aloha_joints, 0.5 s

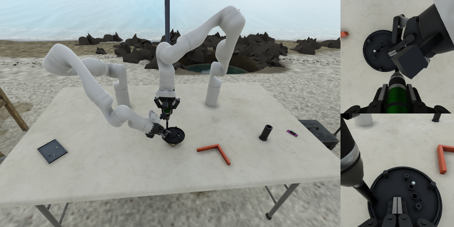R joints -20 62 -50 102 -8 39 108, 428 -41 80, -29 69 -66, 92 40 0, 0. L joints 22 40 -46 82 27 72 120, 383 -38 203, -5 2 -100, -18 -98 -1, 30. Camera 1085 -98 741, -78 9 -62, 9 100 2
[0.376, 0.692, -0.810, 1.438, 0.466, 1.265, 2.090, 0.35, -0.352, 1.085, -0.865, 1.777, -0.140, 0.673, 1.877, 0.00]

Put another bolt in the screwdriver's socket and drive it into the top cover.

[0.374, 0.695, -0.809, 1.447, 0.469, 1.253, 2.089, 0.00, -0.346, 1.093, -0.856, 1.780, -0.135, 0.666, 1.877, 0.00]
